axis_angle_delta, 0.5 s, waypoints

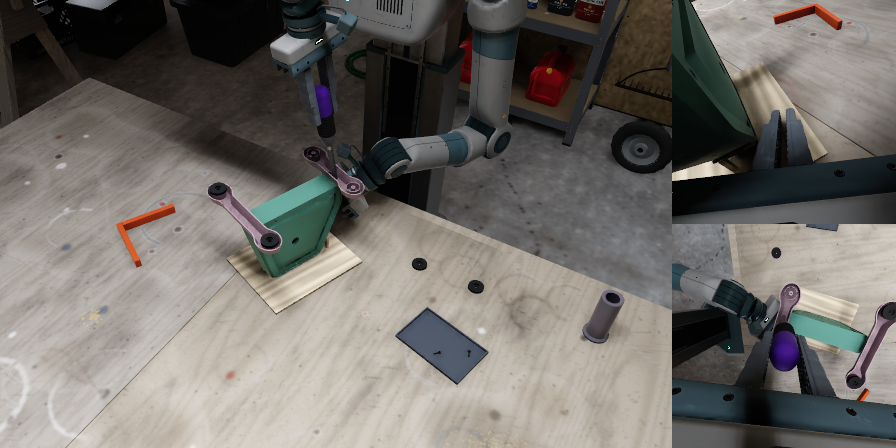R 479 99 347, -12 9 -99, 97 -19 -13, 33. L 486 27 22, 63 -54 -56, -66 -75 -1, 8. Base. Camera 1257 615 976, -61 -38 -70, -53 85 0

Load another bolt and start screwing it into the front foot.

right position: 1.0 1.7 -0.1; rotation: -0.98 0.21 0.04 5.3; gripper: 0.1
left position: -0.3 0.1 -2.5; rotation: 0.58 0.82 -0.04 3.7; gripper: 0.9
base: 0.0 0.0 0.0
